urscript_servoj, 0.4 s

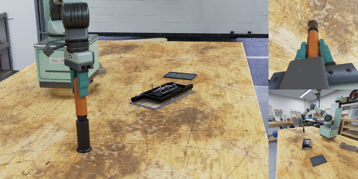R joints 66 52 -1 73 1 55 -112, 239 -581 195, 0 0 -100, 71 -70 0, 32. Camera 637 -1728 570, -19 94 -30, 98 19 -2
servoj([1.1516, 0.9153, -0.0161, 1.2679, 0.0135, 0.9571, -1.9564])
rq_move(167)

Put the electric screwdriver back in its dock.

servoj([1.1539, 0.9141, -0.0159, 1.2703, 0.0132, 0.9558, -1.9585])
rq_move(102)
